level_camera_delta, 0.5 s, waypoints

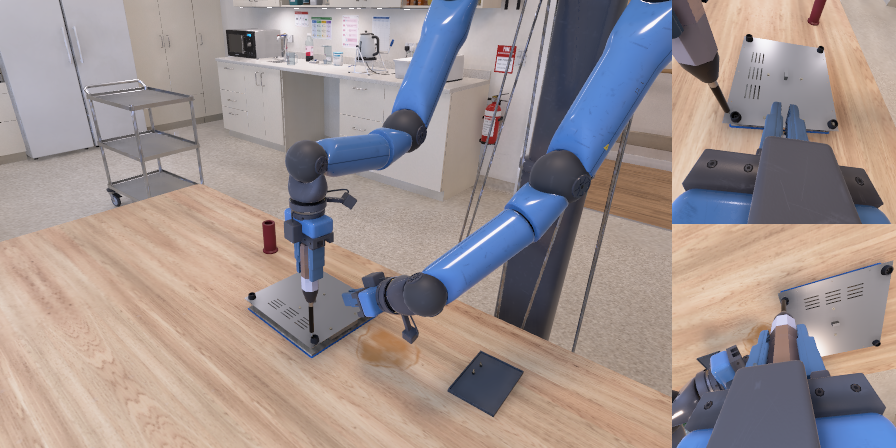R -53 475 767, 0 100 -1, -63 1 78, 33. L 33 566 801, -54 50 67, 78 0 63, 9. Base. Camera 694, 0 44 90, 100 0 0

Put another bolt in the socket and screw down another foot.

R506503506500500500490 L500500500500500500501 B500500500
